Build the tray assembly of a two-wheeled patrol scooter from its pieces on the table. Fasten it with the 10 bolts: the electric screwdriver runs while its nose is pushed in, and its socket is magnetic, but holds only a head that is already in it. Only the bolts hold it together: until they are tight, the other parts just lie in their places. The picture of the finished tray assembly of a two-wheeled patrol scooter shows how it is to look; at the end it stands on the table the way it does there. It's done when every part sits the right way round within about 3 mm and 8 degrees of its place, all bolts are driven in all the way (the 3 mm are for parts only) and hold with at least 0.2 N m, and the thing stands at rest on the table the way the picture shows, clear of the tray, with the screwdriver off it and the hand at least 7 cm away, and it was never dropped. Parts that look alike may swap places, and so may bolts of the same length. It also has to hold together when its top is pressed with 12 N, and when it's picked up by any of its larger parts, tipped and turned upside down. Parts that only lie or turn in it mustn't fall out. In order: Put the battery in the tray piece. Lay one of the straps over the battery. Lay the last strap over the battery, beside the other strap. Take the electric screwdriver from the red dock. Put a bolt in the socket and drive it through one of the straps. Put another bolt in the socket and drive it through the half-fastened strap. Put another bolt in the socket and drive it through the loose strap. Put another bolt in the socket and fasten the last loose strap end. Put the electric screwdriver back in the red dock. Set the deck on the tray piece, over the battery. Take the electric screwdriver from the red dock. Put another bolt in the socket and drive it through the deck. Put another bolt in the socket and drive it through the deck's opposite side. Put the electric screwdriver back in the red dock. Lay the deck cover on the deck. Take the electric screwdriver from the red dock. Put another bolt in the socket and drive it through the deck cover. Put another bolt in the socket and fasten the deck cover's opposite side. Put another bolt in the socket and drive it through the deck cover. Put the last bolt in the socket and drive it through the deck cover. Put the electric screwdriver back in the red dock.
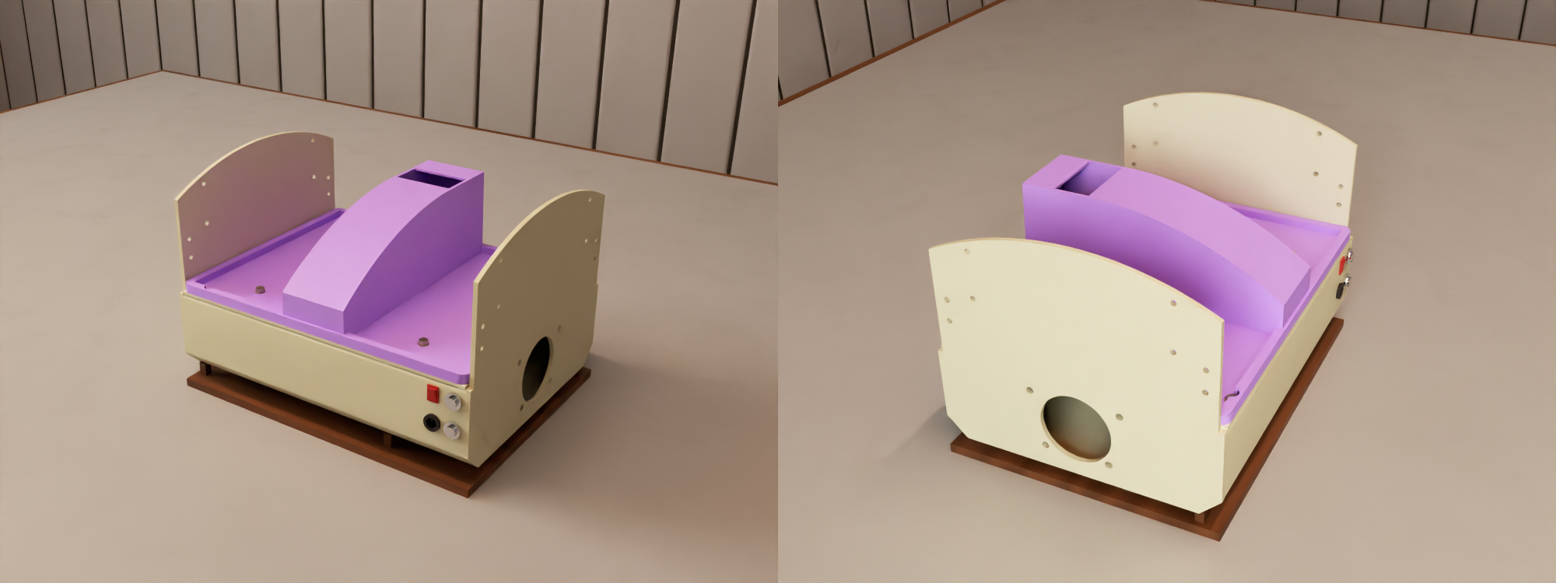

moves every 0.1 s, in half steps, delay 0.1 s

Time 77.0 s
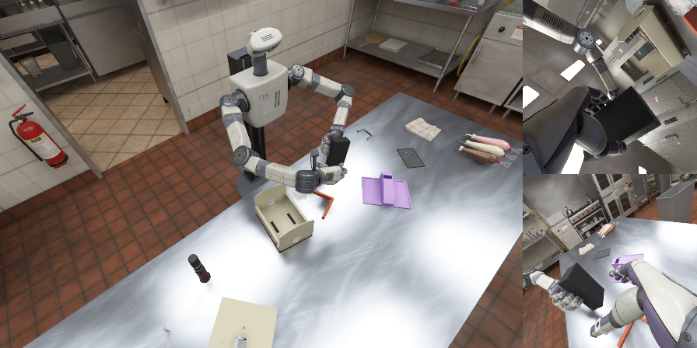C549 R557697433509550586599507486095t515492624i521601626m504603625r488603622l472602604e469695446 L572713466520473406597516516069t516495625i522411625m504410625r488410622l473415609e613716592

R500508513 L452494438468536487500
R500508513 L453498445474534490500
R501506516 L462496458479526492500
R501506516 L477494474485516495500
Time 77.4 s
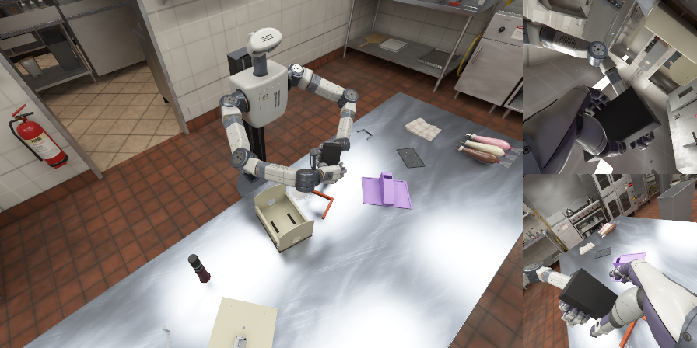C549 R558699436509550586599507485095t515492624i521601626m504603625r488603622l472602604e468697446 L562712455496455411599509491069t516495625i522411625m504410625r488410622l473415609e611713575

R500508513 L489494486492508498500
R501506512 L495496496
R500504509
R499502506
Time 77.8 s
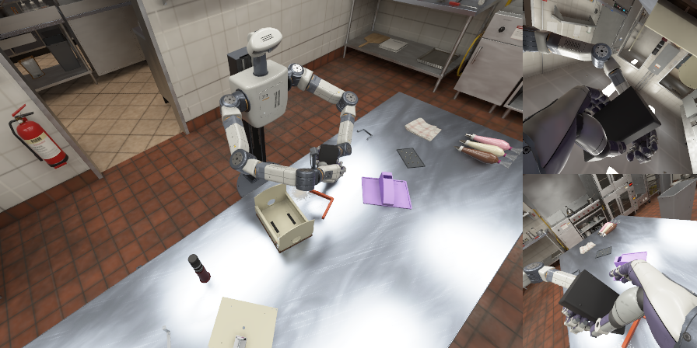C549 R558700438509550586599507486095t515492624i521601626m504603625r488603622l472602604e466699446 L560712452491450414599507485069t516495625i522411625m504410625r488410622l473415609e609713567

L500496500498500499500
hold
hold
R499500502
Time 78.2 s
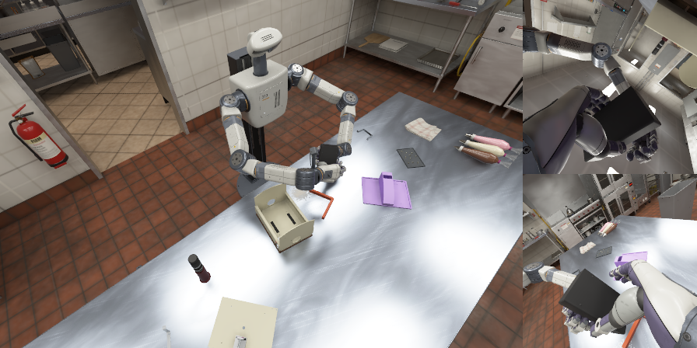C549 R558701439509550586599507485095t515492624i521601626m504603625r488603622l472602604e466700446 L560711452490450414599507485069t516495625i522411625m505410625r488410622l473415609e609713567

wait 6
Lt500460492m501511499
Li499522498
Lr499505500
hold
hold
Lt499462493m500510499
Lt499463494i499521499r500505500
Lt499464494
Li499520499
Lt500461493i499522498
Lm500511499
Lt500460492i499523498r500506500
R499504502503502499500
R500510504505502498500 Lt499460493
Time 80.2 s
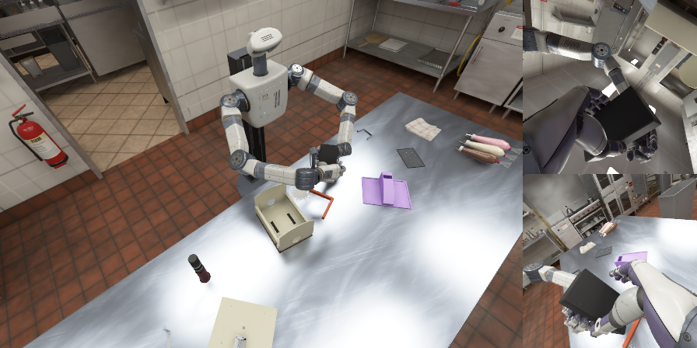C549 R558701439509550586599507485095t515492624i521601626m504603625r488603622l472602604e466700446 L560711452490450414599507485069t516494624i521411625m505410625r488410622l473415609e609713567

R500514509507502499500 Lt499461493i499522499
R502516514507502499500
R504516520e487514500
R502512523503500499500 Lt499460492i499523498
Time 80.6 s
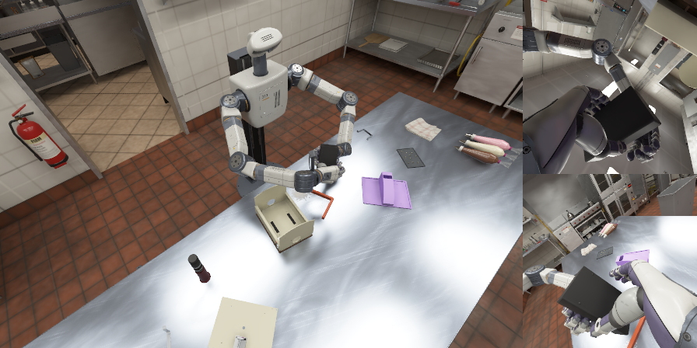C549 R558704441511545588598507484095t515492624i521601626m504603625r488603622l472602604e464704446 L560711452490450414599507485069t516494625i521410625m505410625r488410622l473415609e609713567

R501510521
R501510516
R502506510
R501502507
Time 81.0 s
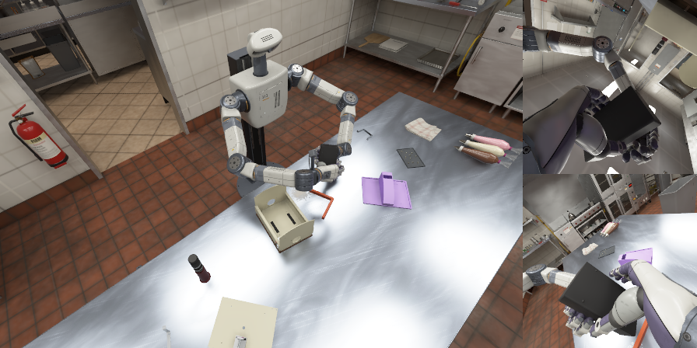C549 R559706445511544589598507484095t515492624i521601626m504603625r488603622l472602604e462706446 L560711452490450414599507485069t516494624i521411625m505410625r488410622l473415609e609713567

Lt499461493
R499500502
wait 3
Rt500503500i500500499m500496500r500497500l500499501
Rt500512500i500491500m500488500r500488500l500492504
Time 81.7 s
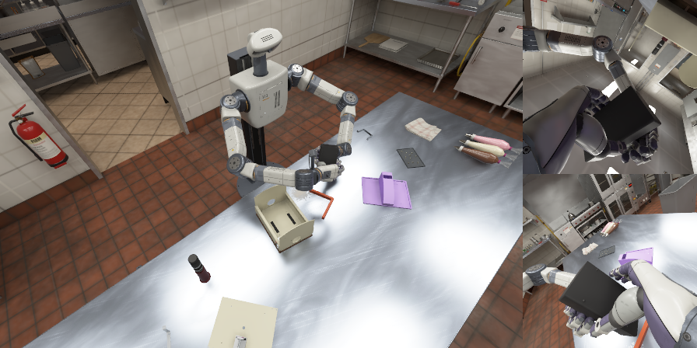C549 R559706446511544589598507484095t515492624i521601626m504603625r488603622l472602604e462707447 L560711452490450414599507485069t516494625i521411625m505410625r488410622l473415609e609713567

Rt500512500m500488500l501491504
Rt500511500i500493499m500488500r500489500l501489504
Rt500507500i500493499m500489500r500489500l500489502
Rt500499500i500490500m500501500r500495500 L499498502
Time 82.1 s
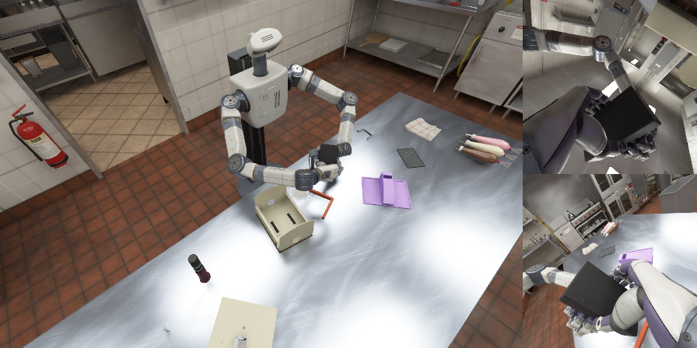C549 R559706446511544589598507484073t515503624i521591626m504590625r488590622l473590609e462707447 L560711452490450414599507485069t516494625i521411625m505410625r488410622l473415609e609713567

Rt500515500i500496501m500497500r500499500l500501500 Lm500511499
Rt501536496i500490500m500494499r500498500
Rt503552489i499480499m500487498r500495500
Ri499477498m500486498
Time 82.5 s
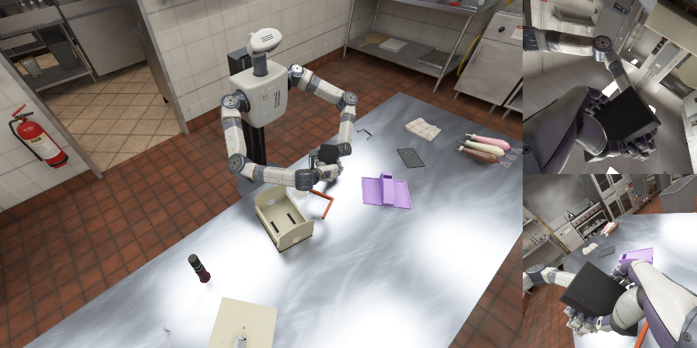C549 R559706446511545589599507484070t515505624i521590626m504590625r487590622l473589609e462707447 L560712452491450414599507485069t516495625i521411625m504410625r488410622l473415609e609713567

Rt503549488i499475498m500483498l500498500
Lr501505500
hold
Rr501493500
Rt503548488i500475498m501484498
Rt503547489i500476498
Rt502546489 Lt498460492
Rt502545490i500477499m501485498 Lt497460493
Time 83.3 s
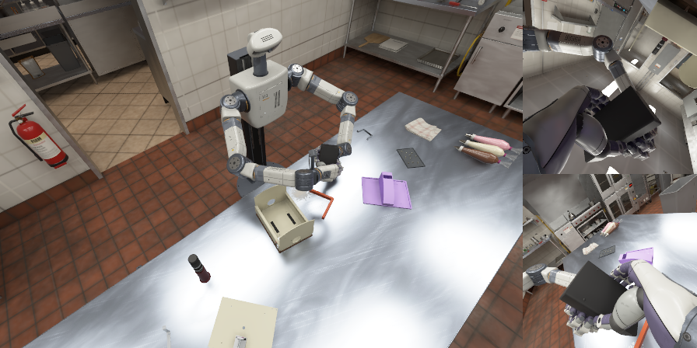C549 R559706446511544589599507484069t515506625i521590626m504590625r487590622l473587609e462707447 L560712452490450414599507485069t516495624i521411625m504410625r488410622l473415609e609713567

Rt502544490r500494500
Ri500478498
hold
Rt502543491i499478499 Lt498459492
Ri499479499m500486498 Lt499453489i500526498m500512499r500506500
Rt502542491 Lt499452488
Li499527497
Rt502541492i500480499r501494500 Lt499454490i499526498
L500500500500500500500t498474498i499514500m500507500r500503500
Rt501541492 Lt500498500i500501500m500501500r500501500
Lt500502500i500498500m500498500r500498500l500498500
R500498500 L499498502t500503500i500496500m500496500r500496500l500495500
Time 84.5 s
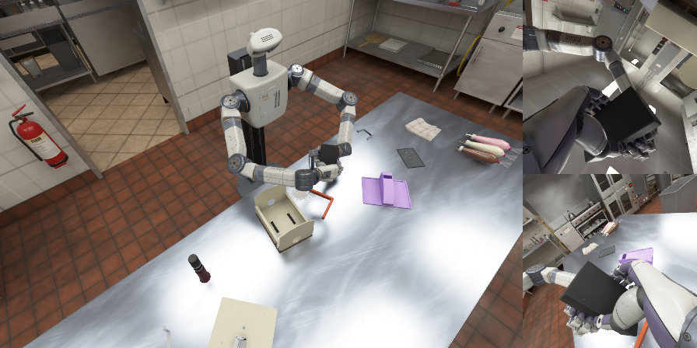C549 R559707446511545589599507484070t515505625i521590626m504590625r488590622l473587609e462707447 L560712452490450414599507485072t516497625i521410625m504410625r488410622l473415609e609713567

Lt499509499i500491500m500491500r500490500l500492498
Rt503541492 Lt499515498i500487500m500486500r500487500l500488496
Lt499512499i500492500m500492500r500492500l500491496
Lt499504500l500493497
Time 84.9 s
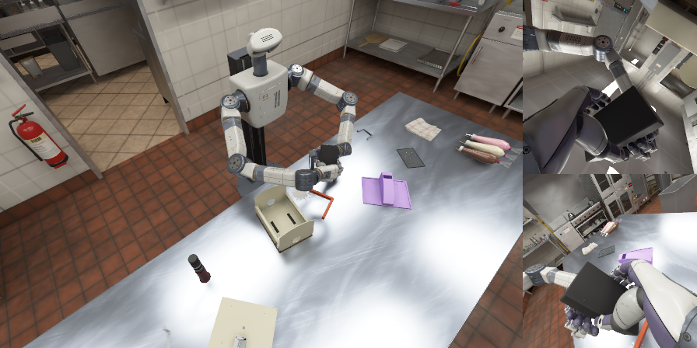C549 R559707446511545589598507484070t514506624i521590626m504590625r488590622l473587609e462707447 L560711452490450414599507485096t516509623i521398625m504398626r488398622l473405607e609713567

Ll499495497
Lt500497501
Rt504541492
Rr500494500
hold
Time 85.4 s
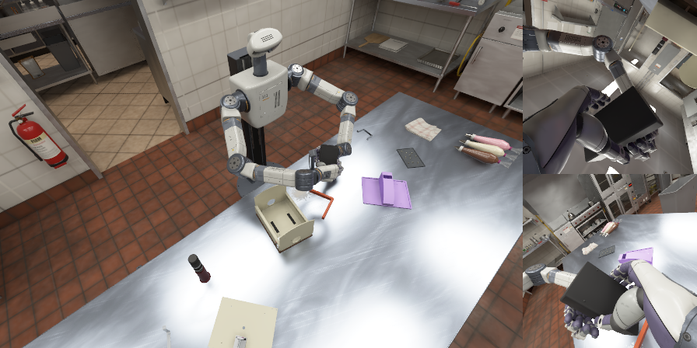C549 R559707446511545589598507484070t514506625i521590626m504590625r488590622l473587609e462707447 L560711452490450414599507485096t515509624i521398625m504397626r488398622l473401605e609713567

hold
hold
hold
Rt504541492
hold
hold
Rt504541492
hold
hold
hold
hold
Rt504541492
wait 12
Le496508500
Le490522506
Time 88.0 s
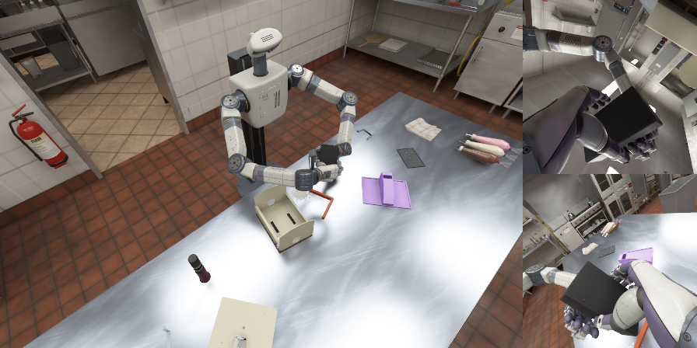C549 R559707446511545589598507484070t515506625i521590626m504590625r487590622l473587609e462707447 L560712452490450414599507485096t515509624i521398625m504397626r488398622l473401605e609713567

Le487534509
Le487536509
L501500503e489530508
R500498500 L501502507
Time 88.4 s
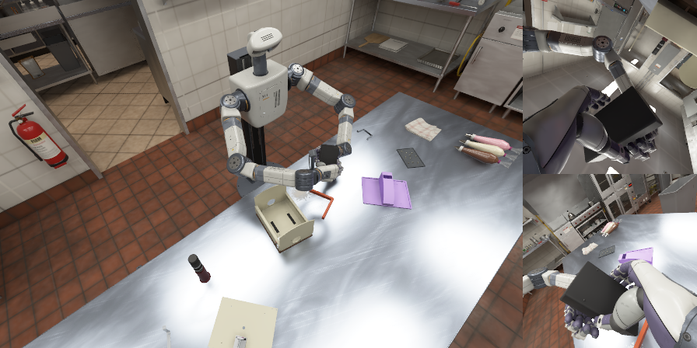C549 R559707446511545589598507484070t515506625i521590626m504590625r487590622l473587609e462706447 L560712452490450414599507485096t515509624i521398625m504398626r488398622l473401605e606719569

R500498500 L500508518
R500498500 L502514529
L505518542501500503500
Ri499479499 L509518551505498504500
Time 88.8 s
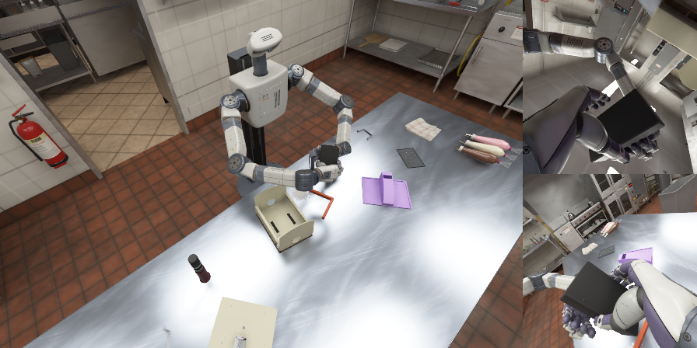C549 R559707445511545589598507484070t515506625i521590626m504590625r487590622l473587609e462706447 L560713456490450414599507485096t515509624i521398625m504398626r488398622l473401605e606722573

L517518554512496508500
L524514553520492514500
R498498499499500502500t504541492r501494500 L532506546528486520500
R495498497496502503500 L539498534537484524500
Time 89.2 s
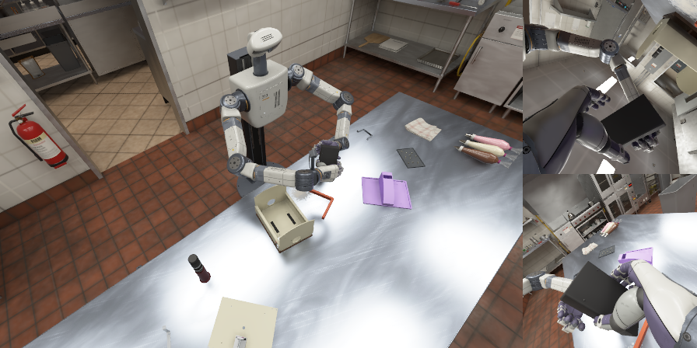C549 R559707445511545589598507484070t515506625i520590626m503590625r487590622l473587609e462706447 L564717467497458409598515490096t515509624i521398625m504398626r488398622l473401605e609723586

R487500494494506504500 L547490527542482529500
R477504487490508506500 L553486523545480532500
R468506478484512510500 L554486521547478531500
R459506470479518512500 L553486518547478531500
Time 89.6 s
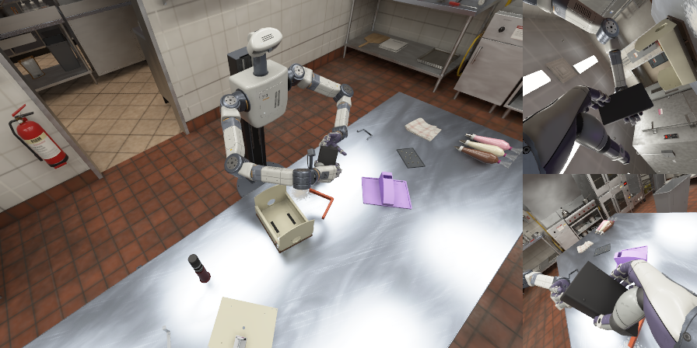C549 R557708444513549586598510480070t515506625i520590626m503590625r487590622l473587609e458706446 L575717473516489402593535511096t515509624i521398625m504398626r488398622l473401605e612719601

R451508464475522515500 L551486518546480533500
R444510458472524518500 L552484516546478533500
R443508458469524519500 L553484514547478531500
R444510460469524519500t503541492 L552488516547480531500e502498496
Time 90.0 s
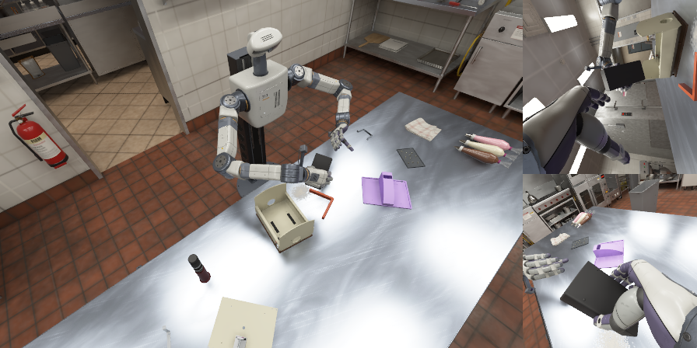C549 R547711436519566573592515463069t515506625i520590626m503590625r487590622l473587609e445702444 L587716476529529409579547540096t515509624i521398625m504398626r488398622l473401605e611718609

R444514460469524519500 L557488516547478531500
R444518460471524519500t502541492e441472503 L557490516549478532500
R444516460471526519500 L558488514549478532500
R444514460469526519500 L556490513547478531500
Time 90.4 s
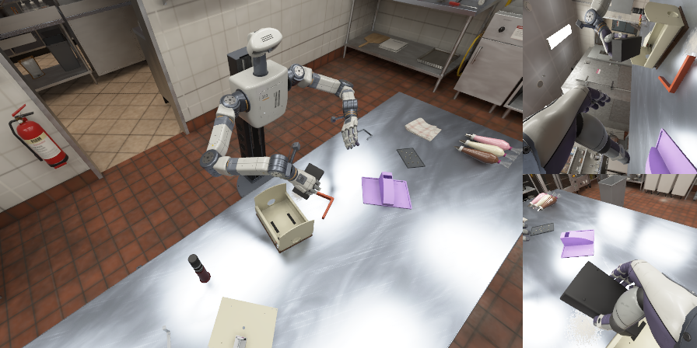C549 R535716426519583552581517443069t516506625i520590626m503590625r487590622l473587609e432697444 L599715480530566431559544568096t515509624i521398625m504398626r488398622l473401605e613715607

R444512460469524519500 L557490511547478531500
R442514459471524519500i501479499 L559494510549478532500
R445514461472524518500 L559494510545480530500
R450514461472524518500i500479499 L560492513541484530500
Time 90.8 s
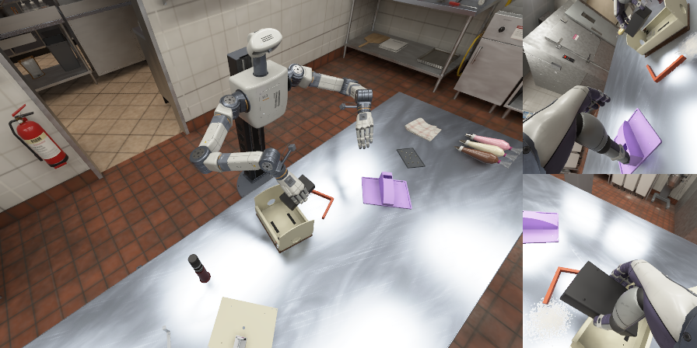C549 R522720416515595529566512426069t516506625i520590626m504590625r487590622l473587609e422693446 L611714484520591464537527589096t515509624i521398625m504398626r488398622l473401605e617706598

R456516466472522518500 L561490516530492530500
R463518471475518515500t501541492 L560492517516500527500
R471522477481514511500 L559494521498510523500
R477524483487510509500 L558494523481520522500
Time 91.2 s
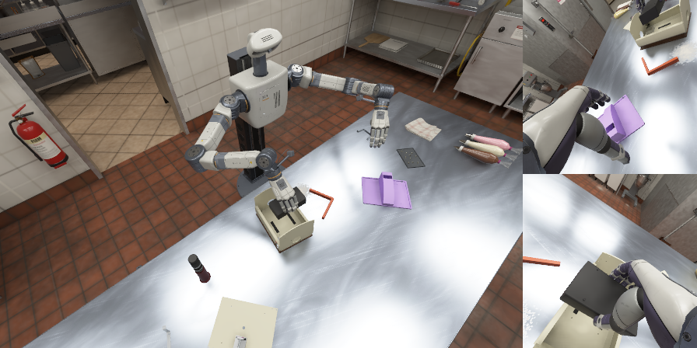C549 R512724408506600507551503414069t516506625i521590626m504590625r488590622l473587609e418692448 L623713488500599486527513595096t515509624i521398625m504398626r488398622l473401605e618701590

R486528493492506507500 L556496522468526520500
R495530497 L555498519460530519500
R498528499 L551500518461530517500
R498526499 L544500514467524513500
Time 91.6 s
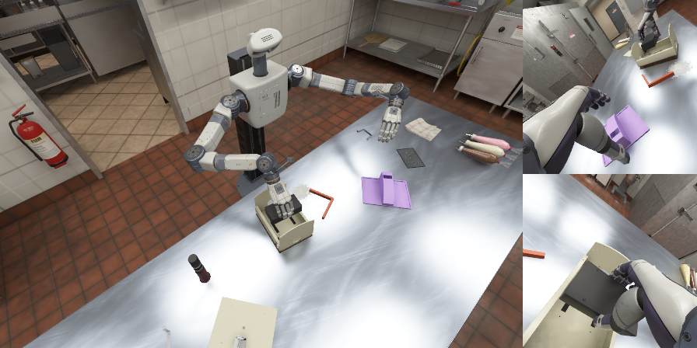C549 R508732405501600500547500412069t516506625i521590626m504590625r488590622l473587609e416694449 L636711492478591465542541581096t515509624i521398625m504398626r488398622l473401605e616706588

R499518502 L532498513475518510500
R499512502 L522498510484512506500
R499504502 L513500506492508503500
hold
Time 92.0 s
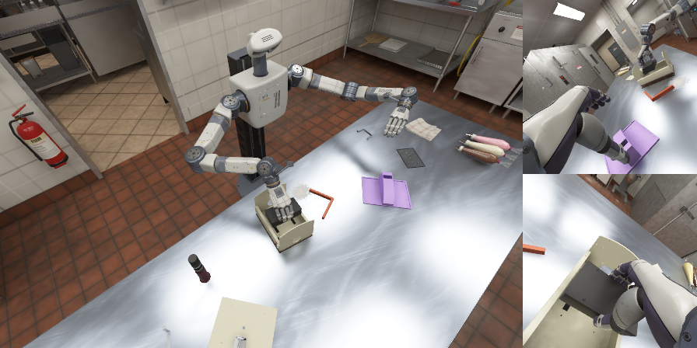C549 R508736405501600501547500412069t516506625i521590626m504590625r488590622l473587609e416696449 L642711494467582454548557567096t515509624i521398625m504398626r488398622l473401605e616706582

L502500501500500500500
hold
Rt500541492
Ri500479499
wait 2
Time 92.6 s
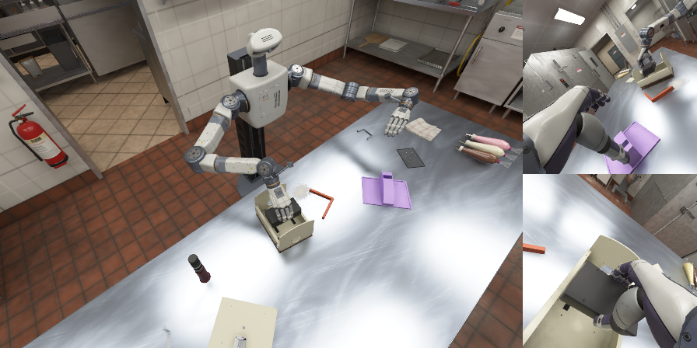C549 R508737405501600500547500412069t515506625i521590626m504590625r488590622l473587609e416696449 L643711494466582454548557566096t515509624i521398625m504398626r488398622l473401605e616705582

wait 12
Rr500494500
R501500503
R501506503
R501516503499500502500e500498500
R499526502
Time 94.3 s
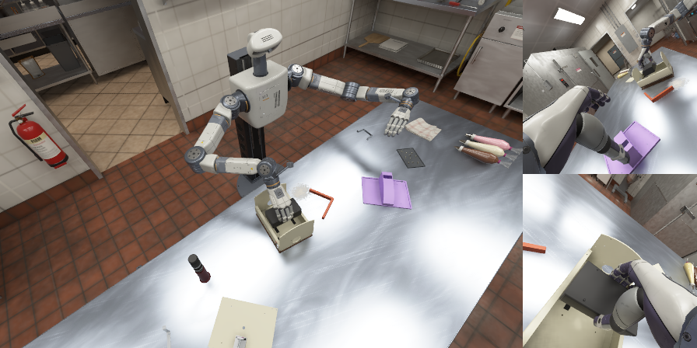C549 R508738405501600500547500412069t515506625i521590626m504590625r487590622l473587609e416696449 L643711494466582454548557566096t515509624i521398625m504398626r488398622l473401605e616705582

R499534502 L499500502
R499538502
R500536500
R500534500
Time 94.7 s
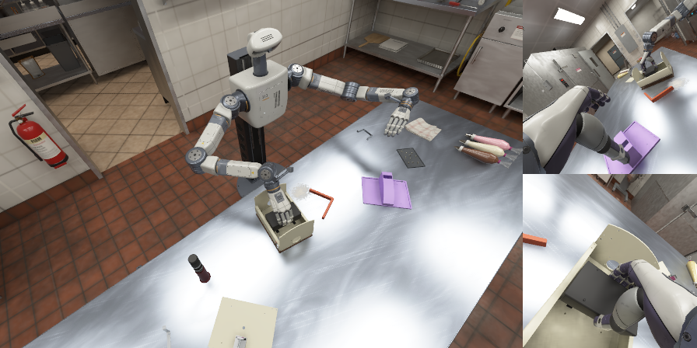C549 R508746405500600500547500412069t515506625i521590626m504590625r487590622l473587609e416698449 L642711494466582454548557566096t515509624i521398625m504398626r488398622l473401605e616705582

R500526500
R499520502
R500510500
R500502500
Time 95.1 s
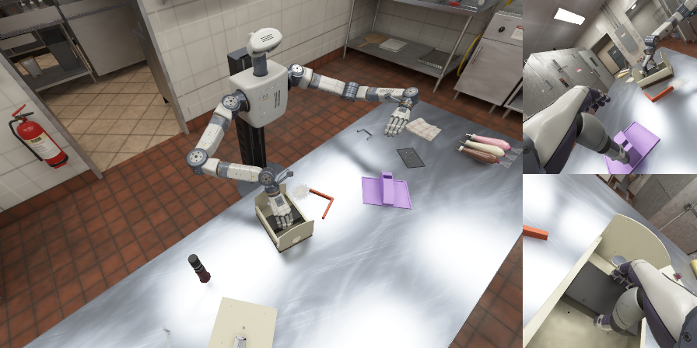C549 R508753405500600500547500412069t515506625i521590626m504590625r487590622l473587609e416700450 L642711494466582454548557566096t515509624i521398625m504398626r488398622l473401605e616705582

hold
hold
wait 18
R499498502497498501500
hold
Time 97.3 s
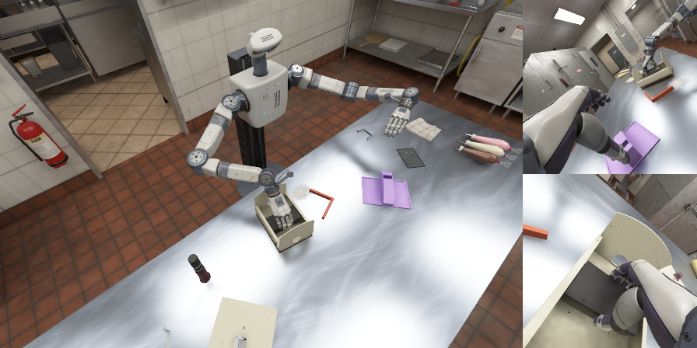C549 R508753405500600500547500412069t515506625i521590626m504590625r487590622l473587609e416700450 L642711494466582454548557566096t515509624i521398625m504398626r488398622l473401605e616705582

R499500502
R500500500
R500502500
R501500503500498500500
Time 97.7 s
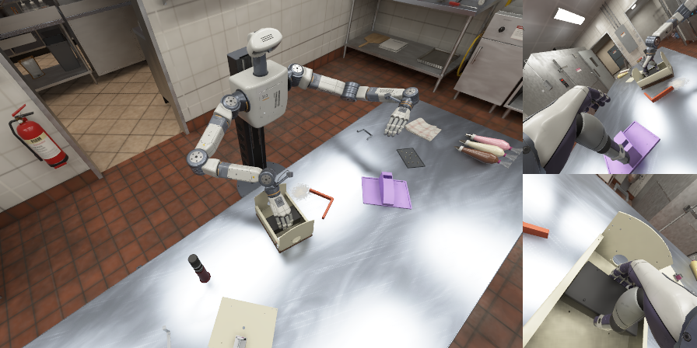C549 R508754405500600499547499412069t515506625i521590626m504590625r487590622l473587609e416700450 L642711494466582454548557566096t515509624i521398625m504398626r488398622l473401605e616705582

hold
hold
hold
hold
Rm501486499
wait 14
Rm500486498
hold
Rt500536494i500482500m500488499r501495500
Rt499528496i500487500m500491499r500496500
Rt498520498i500491500m500493499r500497500
Rt498515499i500493500m500494499r500498500
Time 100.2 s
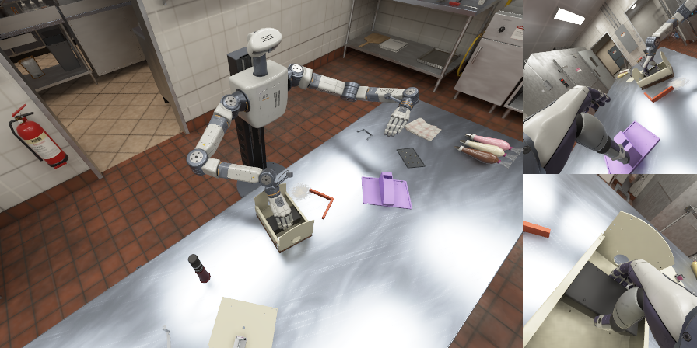C549 R508754405500600499548499412070t515505624i521590626m504591625r487591622l473587609e416701450 L642711494466582454548557566096t515509624i521398625m504398626r488398622l473401605e616705582

Rt499511500i500495501m500495500
Rt499510500i500496500m500496500r500498500
Rt500508500i500497500
Rt500507500i500498500r500499500
Rt500505500i500499500m500497500
Rt500502500m500499500
Rt500499500i500501500m500501500r500501500l500501500
Rt500498500i500503500m500503500r500503500l501500500
Rt500496500i500505500m500505500r500505500l500503500
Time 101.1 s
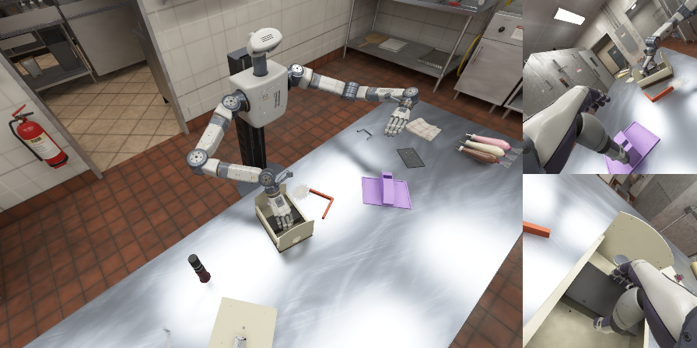C549 R508754405500600499548499412074t514503624i521591625m504591626r487591622l473587609e416701450 L642711494466582454548557566096t515509624i521398625m504398626r488398622l473401605e616705582

Rt500488500i500508501m500511500r500510500l500512496
Rm500509500r500509500
Rt501493500i500505500l499510495
Rt501499500
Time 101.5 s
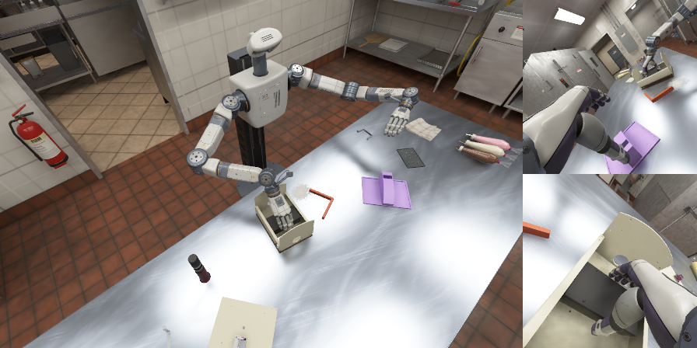C549 R508754405500600499548499412095t514491624i521600626m504602626r487601622l473598605e416700450 L642711494466582454548557566096t515509624i521398625m504398626r488398622l473401605e616705582

Rr500501500
hold
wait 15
Rt500504501i500499500m500497500r500497500l500496502
Rt500513501i500491500m500489500r500488500l500488504
